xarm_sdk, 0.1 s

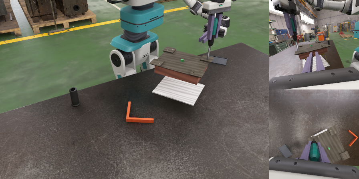R 568 -73 324, 7 -3 -100, -36 -93 0, 27. L 448 70 220, -1 -99 -14, -100 1 0, 13. Base. Camera 1045 -1124 802, -56 58 -59, 72 69 0
right.set_servo_cartesian([567.7, -73.0, 324.2, 179.8, -4.3, -20.8])
right.set_gripper_position(178)
left.set_servo_cartesian([448.1, 69.7, 219.9, 179.8, -82.1, -90.1])
left.set_gripper_position(84)
base.move(0.0, 0.0, 0.0)

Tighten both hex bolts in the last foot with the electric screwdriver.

right.set_servo_cartesian([567.8, -71.5, 323.2, 180.0, -3.8, -36.4])
right.set_gripper_position(0)
left.set_servo_cartesian([448.3, 69.9, 219.8, 178.9, -82.1, -89.3])
base.move(0.0, -0.1, 0.0)
